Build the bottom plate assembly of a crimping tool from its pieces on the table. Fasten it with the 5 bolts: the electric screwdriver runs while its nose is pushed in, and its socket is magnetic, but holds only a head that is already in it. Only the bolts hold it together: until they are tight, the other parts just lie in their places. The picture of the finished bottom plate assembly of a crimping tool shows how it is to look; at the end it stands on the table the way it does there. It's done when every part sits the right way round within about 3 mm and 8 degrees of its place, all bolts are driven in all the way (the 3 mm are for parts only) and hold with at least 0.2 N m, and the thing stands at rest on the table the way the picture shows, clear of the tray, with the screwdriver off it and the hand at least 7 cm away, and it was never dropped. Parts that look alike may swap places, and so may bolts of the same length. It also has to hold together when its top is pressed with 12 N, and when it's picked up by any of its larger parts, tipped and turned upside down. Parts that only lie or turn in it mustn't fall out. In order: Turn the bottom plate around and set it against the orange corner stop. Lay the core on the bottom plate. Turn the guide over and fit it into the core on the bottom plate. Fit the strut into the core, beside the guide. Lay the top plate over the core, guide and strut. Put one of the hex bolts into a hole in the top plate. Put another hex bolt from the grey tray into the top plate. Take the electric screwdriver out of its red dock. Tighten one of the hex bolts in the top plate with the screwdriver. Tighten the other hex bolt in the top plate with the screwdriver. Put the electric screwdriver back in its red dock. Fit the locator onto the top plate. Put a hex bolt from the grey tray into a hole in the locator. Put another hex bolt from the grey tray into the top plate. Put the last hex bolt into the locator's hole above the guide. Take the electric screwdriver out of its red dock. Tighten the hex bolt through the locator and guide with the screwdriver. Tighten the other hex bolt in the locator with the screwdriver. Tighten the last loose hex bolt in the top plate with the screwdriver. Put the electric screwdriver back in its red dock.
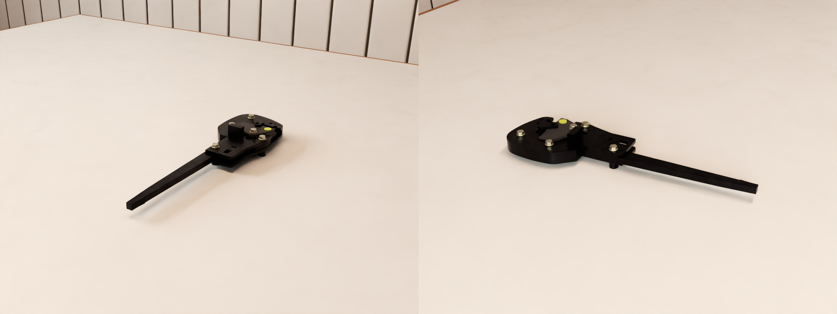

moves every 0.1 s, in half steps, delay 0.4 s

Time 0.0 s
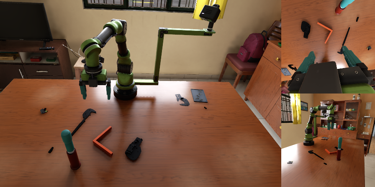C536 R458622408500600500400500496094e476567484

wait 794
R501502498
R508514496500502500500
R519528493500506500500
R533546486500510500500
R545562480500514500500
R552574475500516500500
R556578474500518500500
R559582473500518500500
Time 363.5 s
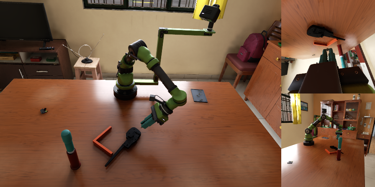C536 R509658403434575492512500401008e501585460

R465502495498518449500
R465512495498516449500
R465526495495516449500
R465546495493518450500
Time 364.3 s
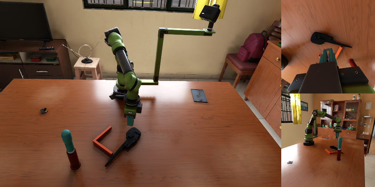C536 R494655400502600499487500401008e471575471

R483556499494508482500e447532492
R490552499498504490500
R496550499
R500540500
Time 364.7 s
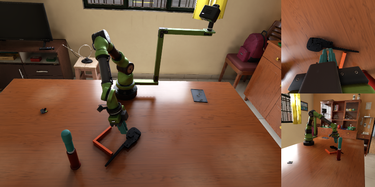C536 R488669399533594492475500403008e455579472

R502526501
R500512500
hold
hold
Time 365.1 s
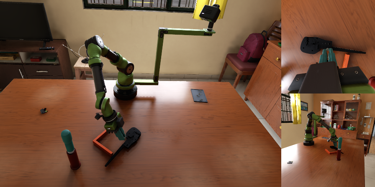C536 R486681399539592490473501404008e447586469

hold
R500500500
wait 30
R500504500
R500510500
R500512500
hold
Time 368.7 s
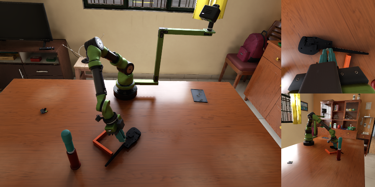C536 R486683399538592490473500404008e446587468

hold
hold
hold
hold
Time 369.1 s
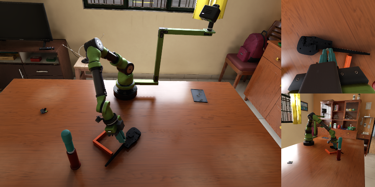C536 R486685399538592490473500404008e446588467

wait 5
R500504500
R500508500
R500510500
R500508500
R502508501497500500500
R502510501
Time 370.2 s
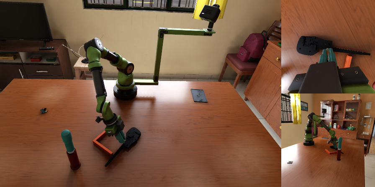C536 R486685399538592490473500404008e446588467

R500508500
R498508499
hold
hold
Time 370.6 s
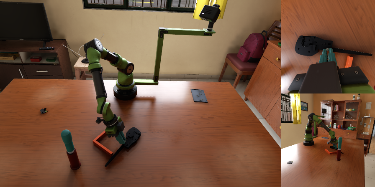C536 R486687399538592489473499404008e446589466

hold
hold
hold
hold
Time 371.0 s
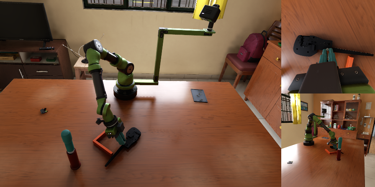C536 R486688399538592489473499404008e445590466

hold
hold
hold
R500500500500500500514
R500500500500500500508
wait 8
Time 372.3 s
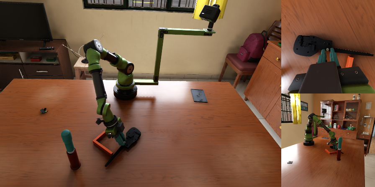C536 R486688399538592489473499404016e445590466

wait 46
R500498500
R501484498
R503464500
R510444506502502501500
R521432518
R545446537502506504500
R565472557502510507500
R577492567502512507500
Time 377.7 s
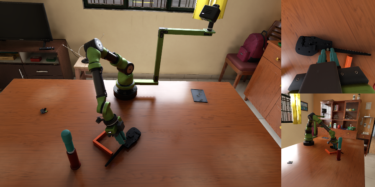C536 R487683399538592489473499404016e447586469

R579500568502512507500
R581504568503512505500
R581506568503512505504
R580506567505512507500
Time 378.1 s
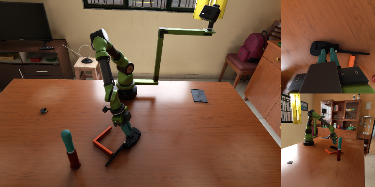C536 R495674407535593488468499405016e454577475

R580506567505512507503
R581506568503512505500
R581506568503512505506
R583504569505512507500
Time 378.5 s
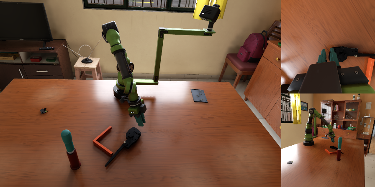C536 R513675421529595487460499408016e468570481

R584504568505512507507
R586504569505512507500
R587504570503512505503
R585506573505512504500
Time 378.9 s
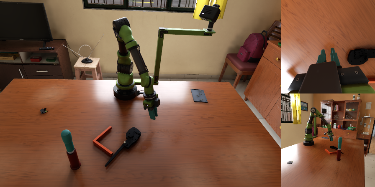C536 R532676438522597487451499413019e483566487

R583506575506512505503
R583504572505512507500
R584504570505512507500
R583504569505512504500
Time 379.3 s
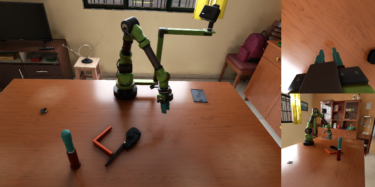C536 R548677451517598487444499417029e491566488

R580502569505512504503
R579504568506512505500
R580504569506512505500
R581504568505512504500
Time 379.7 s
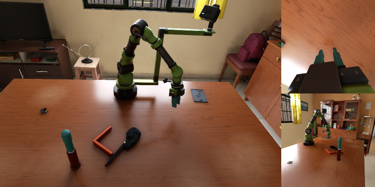C536 R566678466511599490437499422032e504569487

R584502568506512502500e567544498
R584504570507512504500e567554488
R583504572506512505500e568564487
R577502567505512504500e565566491
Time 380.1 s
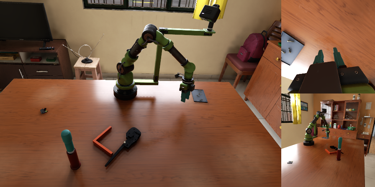C536 R584679481506600492430499428035e518575487

R571504559506510502500e558566496
R557512547504508501500e548560501
R540524536503506500500e539552504
R523526519
